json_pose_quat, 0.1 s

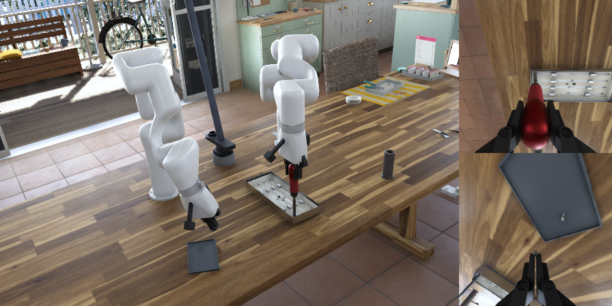R 454 -333 76, 14 31 -94, -81 -51 -29, 2. L 547 -55 210, 0 0 -100, -100 6 0, 35. Camera 1476 -857 920, -76 46 -46, 55 83 -8
{"right": {"position": [0.454, -0.333, 0.076], "rotation": [0.171, -0.867, 0.467, 0.012], "gripper": 0.002}, "left": {"position": [0.547, -0.055, 0.210], "rotation": [0.002, -0.685, 0.728, -0.001], "gripper": 0.035}}

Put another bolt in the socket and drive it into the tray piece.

{"right": {"position": [0.445, -0.314, 0.082], "rotation": [0.198, -0.918, 0.343, -0.012], "gripper": 0.000}, "left": {"position": [0.547, -0.055, 0.209], "rotation": [-0.002, -0.685, 0.729, -0.002], "gripper": 0.000}}
